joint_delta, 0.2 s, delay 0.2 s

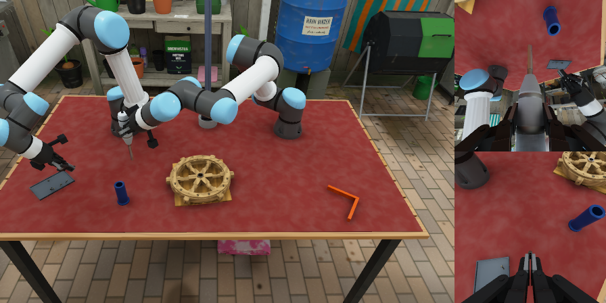R joints -36 14 103 87 82 12, 492 -527 142, -33 40 -85, 77 64 1, 2. L joints 35 40 50 86 41 -95, 495 -271 327, -47 -60 -65, 78 -62 1, 37. Camera 1388 25 1001, -76 5 -65, 3 100 4

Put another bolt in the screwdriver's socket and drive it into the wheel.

R560581415343450474498 L500500499499499499490
